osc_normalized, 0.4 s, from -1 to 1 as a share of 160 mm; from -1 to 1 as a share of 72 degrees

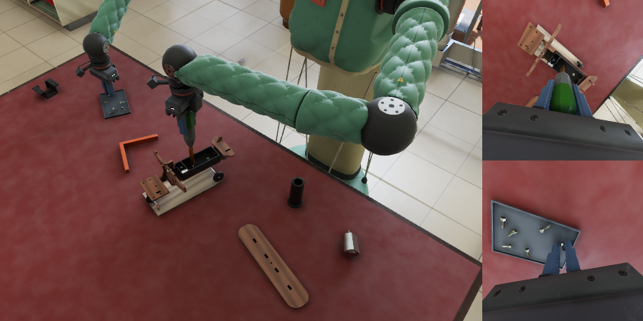R 611 -642 20, 0 0 -100, 6 -100 0, 12. L 700 -90 247, 1 0 -100, -98 -21 -1, 33. Camera 1254 583 1057, -51 -44 -74, -65 76 0

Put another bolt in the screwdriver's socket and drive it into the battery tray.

[0.011, 0.007, -0.001, 0.000, 0.000, 0.000, 0.86, 0.000, 0.000, 0.000, 0.000, 0.000, 0.000, 0.64]
